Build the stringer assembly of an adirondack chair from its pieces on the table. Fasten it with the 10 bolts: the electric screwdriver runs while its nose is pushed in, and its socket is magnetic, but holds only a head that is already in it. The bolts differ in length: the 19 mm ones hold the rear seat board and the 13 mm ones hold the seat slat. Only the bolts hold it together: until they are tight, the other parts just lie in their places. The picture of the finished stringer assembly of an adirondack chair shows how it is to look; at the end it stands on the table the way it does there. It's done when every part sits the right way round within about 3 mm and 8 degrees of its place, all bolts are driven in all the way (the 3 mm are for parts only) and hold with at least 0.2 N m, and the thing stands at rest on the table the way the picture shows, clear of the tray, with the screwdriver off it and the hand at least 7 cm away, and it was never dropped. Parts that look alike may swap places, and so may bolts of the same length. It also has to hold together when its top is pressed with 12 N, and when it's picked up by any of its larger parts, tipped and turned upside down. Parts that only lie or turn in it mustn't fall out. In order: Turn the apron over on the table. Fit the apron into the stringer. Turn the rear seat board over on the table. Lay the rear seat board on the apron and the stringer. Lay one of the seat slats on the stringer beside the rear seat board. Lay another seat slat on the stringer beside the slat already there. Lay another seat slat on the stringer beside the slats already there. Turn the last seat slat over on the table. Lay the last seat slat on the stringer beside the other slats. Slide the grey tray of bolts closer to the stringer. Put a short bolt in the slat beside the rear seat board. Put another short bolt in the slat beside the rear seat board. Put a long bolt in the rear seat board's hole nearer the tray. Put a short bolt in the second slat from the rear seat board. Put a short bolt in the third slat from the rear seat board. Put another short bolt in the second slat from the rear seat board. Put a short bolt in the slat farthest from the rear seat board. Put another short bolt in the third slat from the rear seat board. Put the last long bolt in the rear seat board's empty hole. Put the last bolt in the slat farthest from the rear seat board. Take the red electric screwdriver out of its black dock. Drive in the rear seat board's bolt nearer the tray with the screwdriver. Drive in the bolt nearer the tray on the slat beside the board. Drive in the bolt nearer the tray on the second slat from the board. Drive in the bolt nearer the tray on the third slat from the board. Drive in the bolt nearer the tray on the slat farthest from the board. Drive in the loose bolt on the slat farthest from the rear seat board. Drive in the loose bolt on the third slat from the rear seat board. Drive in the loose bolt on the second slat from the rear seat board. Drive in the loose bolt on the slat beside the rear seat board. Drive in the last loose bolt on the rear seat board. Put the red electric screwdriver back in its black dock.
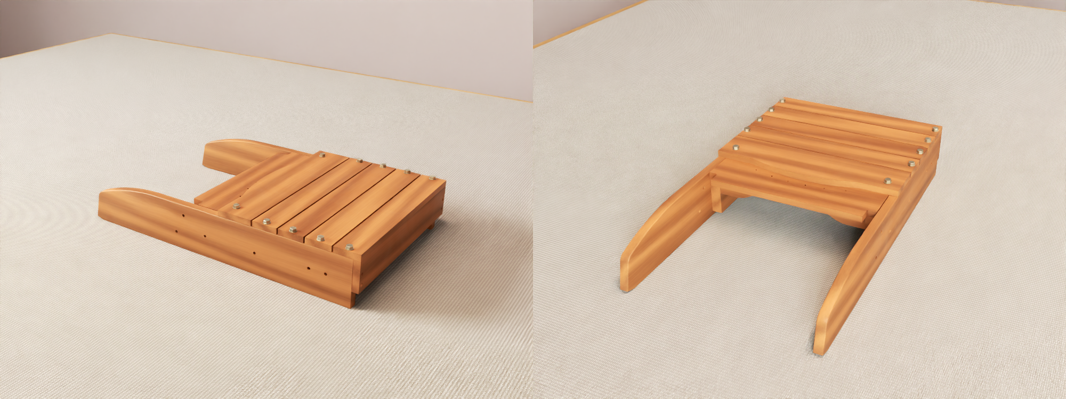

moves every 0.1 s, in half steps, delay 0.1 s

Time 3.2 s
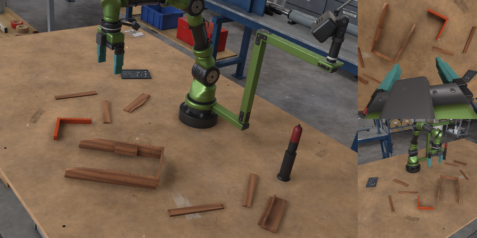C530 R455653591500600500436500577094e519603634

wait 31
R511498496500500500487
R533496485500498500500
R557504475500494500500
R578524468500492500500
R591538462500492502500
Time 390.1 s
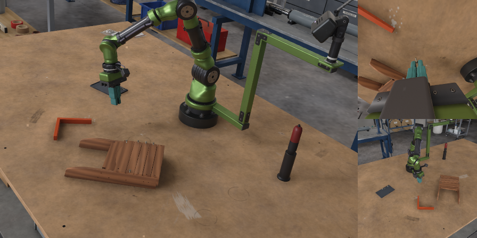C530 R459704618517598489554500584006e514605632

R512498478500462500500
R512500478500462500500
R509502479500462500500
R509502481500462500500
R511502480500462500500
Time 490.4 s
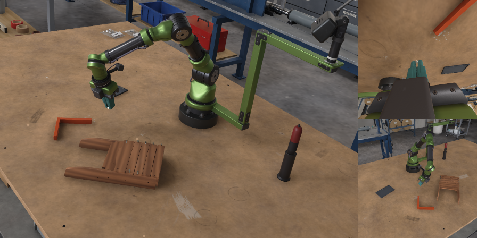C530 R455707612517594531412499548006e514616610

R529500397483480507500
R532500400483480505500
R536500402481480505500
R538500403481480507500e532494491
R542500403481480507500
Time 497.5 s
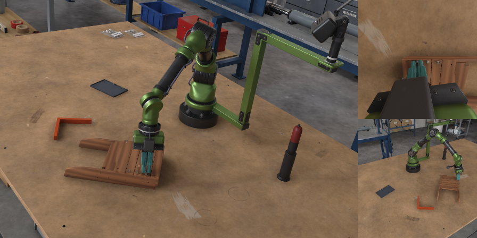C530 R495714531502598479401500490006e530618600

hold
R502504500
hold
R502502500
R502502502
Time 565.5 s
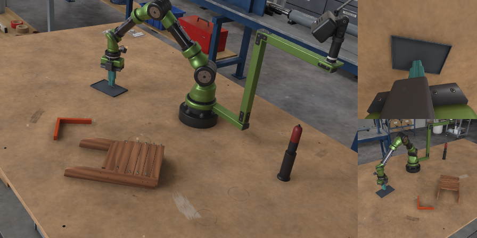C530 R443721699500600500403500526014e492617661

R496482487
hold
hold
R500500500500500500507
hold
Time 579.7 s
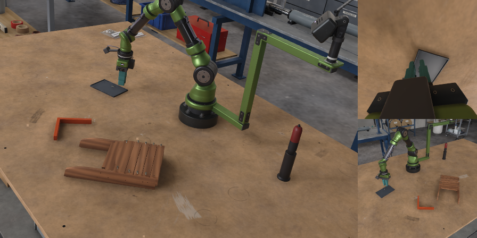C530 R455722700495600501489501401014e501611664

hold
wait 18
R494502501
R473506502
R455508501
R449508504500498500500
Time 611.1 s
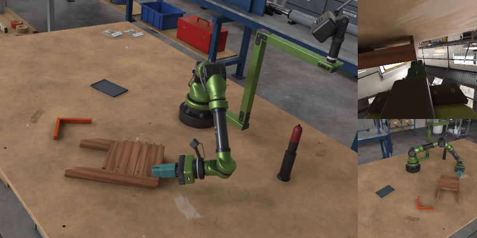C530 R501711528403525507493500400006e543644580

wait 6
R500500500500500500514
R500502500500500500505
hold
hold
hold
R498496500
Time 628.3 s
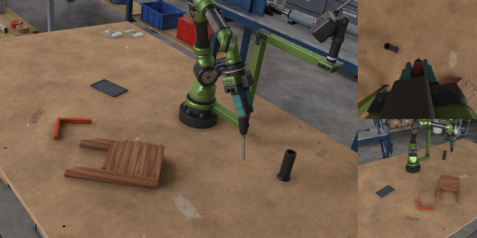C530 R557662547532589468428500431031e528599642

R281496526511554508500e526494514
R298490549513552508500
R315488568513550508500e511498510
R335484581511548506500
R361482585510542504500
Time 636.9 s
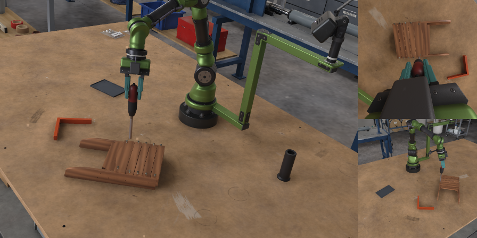C530 R477670571501596473400500496031e523600647

R486498486
R491500491
hold
R500502500
R500504500
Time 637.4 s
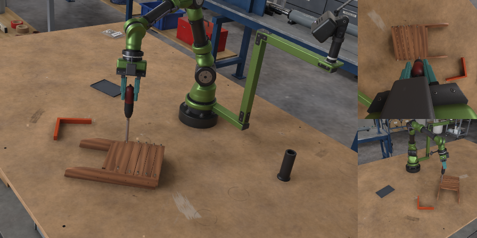C530 R475671569501596472400500496031e519601647

R500506500
R500504500
R500504502
R502506502
hold
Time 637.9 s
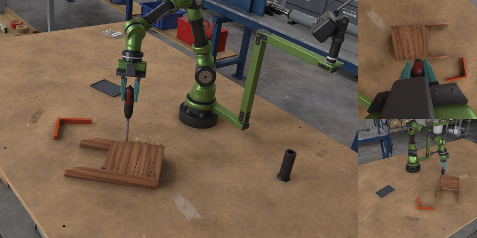C530 R475671569501596472400500496031e519601647

R504504503
R504506503
R502506502
R500504502
R500506500
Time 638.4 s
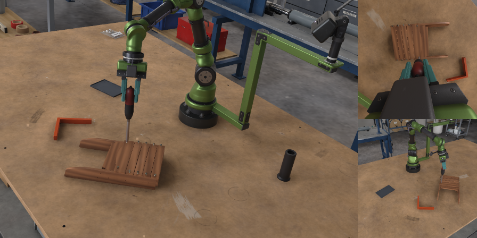C530 R475672569501596472400500496031e520601647

R500508500
hold
hold
hold
hold
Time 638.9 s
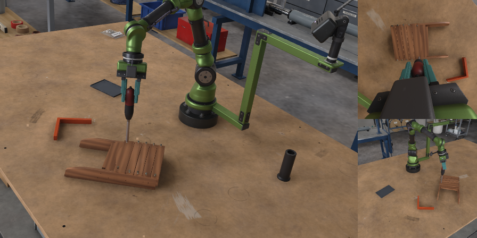C530 R475672569501596472400500496031e519601647

hold
hold
hold
R500506500
R500508500
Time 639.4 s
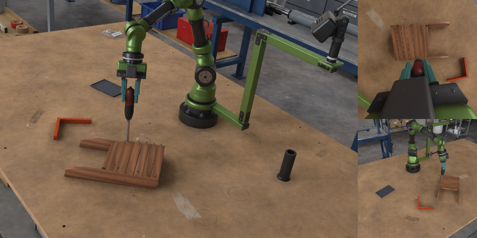C530 R475673569501596472400500496031e519601647

R500510500
R500512502
R500512502
R500512502
R500512500
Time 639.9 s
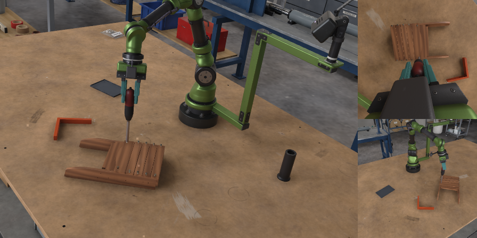C530 R475673569501596472400500496031e519601647

hold
hold
hold
R500512502
hold
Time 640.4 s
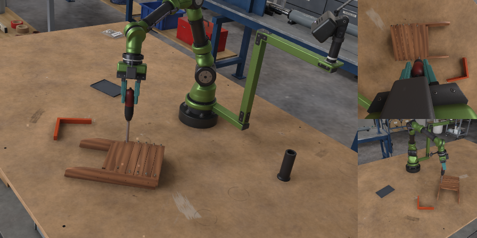C530 R475673569501596472400500496031e519601647

hold
R500512500
hold
R500512500
R500512500
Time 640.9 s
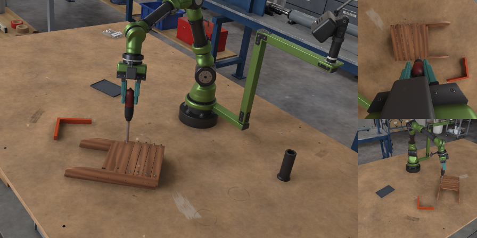C530 R475674569501596473400500496031e519601647

hold
hold
R500512502
hold
hold
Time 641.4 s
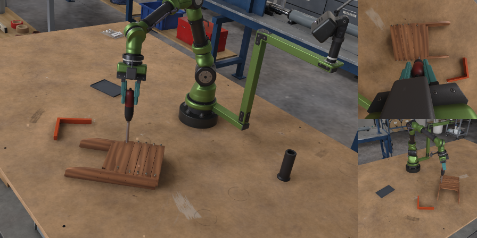C530 R475674569501596472400500496031e519601647

R500512500
hold
R500512500
R500512502
hold
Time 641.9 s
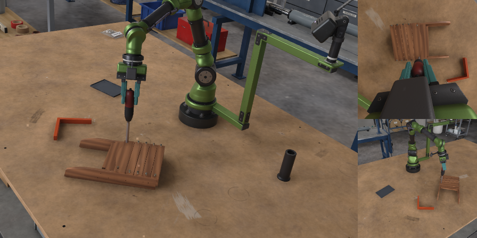C530 R475674569501596472400500496031e519601647

hold
R500512500
hold
hold
hold
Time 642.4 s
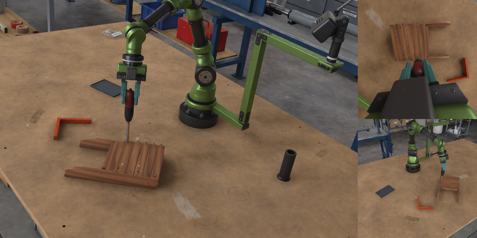C530 R475674569501596473400500496031e519601647

R500512500
R500514500
hold
R500514500
hold
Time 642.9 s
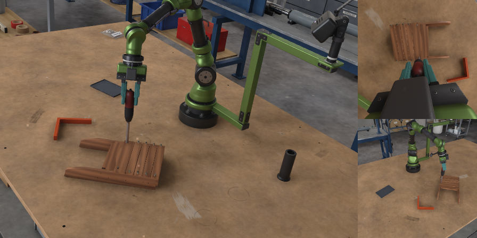C530 R475675569501596473400500496031e518601646

R498514500
hold
hold
hold
hold
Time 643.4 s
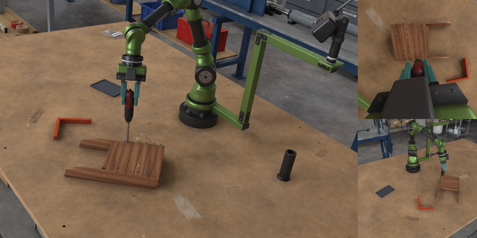C530 R475675569501596473400500496031e518601646

hold
hold
hold
hold
hold
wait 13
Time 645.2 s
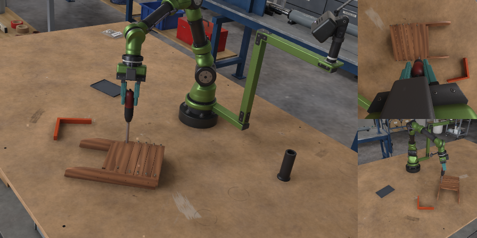C530 R475675569501596473400500496031e518601646

hold
hold
hold
hold
hold
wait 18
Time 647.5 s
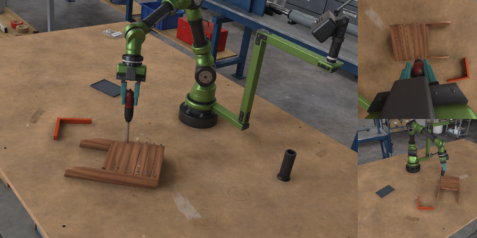C530 R475675569501596473400500496031e518601646

hold
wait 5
R500512502
R502508502500500502500
R506502503499500504500
R520502501500500514500
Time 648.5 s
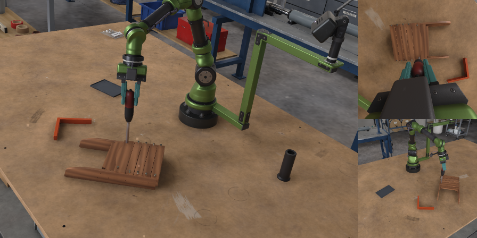C530 R476674569500596472400499496031e520601647

R536504502500500526500
R546508501501500535500
R550512502498502536500
R548516502498500536500
R546518503500500536500
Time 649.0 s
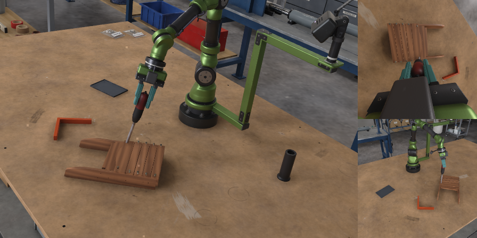C530 R488676569472592471405470497031e548598645

R534512503500500526500
R518506503500500514500
R510500502501500508500
R506492503
R502482502500500498500
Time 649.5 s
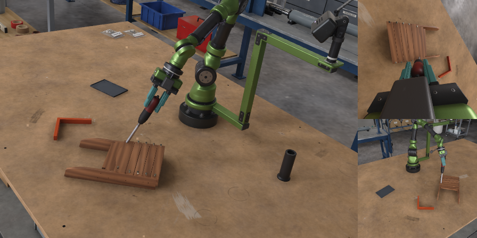C530 R493676570460587471410457497031e560599645

R500478500501500494500
R492478501502500488500
R481482505501500480500
R474482510500500474500
R470482511501500470500
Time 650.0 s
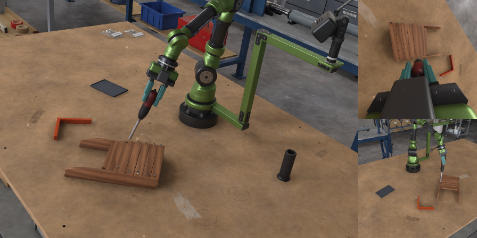C530 R489671571476593472403474497031e552598646

R468484513501500468500
R465488515501500468500
R470494513500500474500
R476500510499500480500
R487502506500500488500
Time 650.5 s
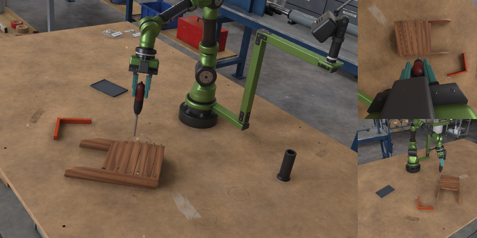C530 R482670575500596472400499497031e534598646

hold
hold
hold
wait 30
R505500497
R514500490
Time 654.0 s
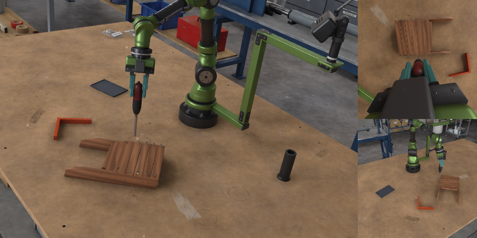C530 R481670575501596473400500497031e533598646

R519500483
R519502481
R514504486
R507504493
R500502498
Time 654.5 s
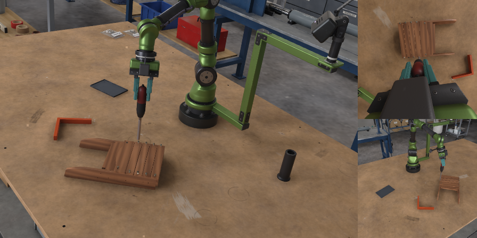C530 R486671571501596473400500497031e533598645

R500502500
hold
R500502500
R500502500
R500502500
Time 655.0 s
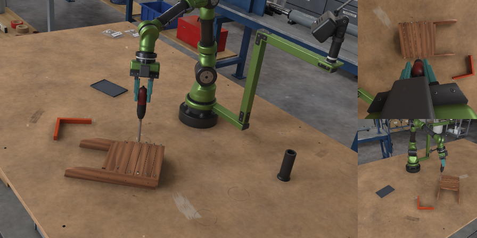C530 R486672571501596472400500497031e533598645

R500502500
R500502498
R500502498
R500502500
R500504500
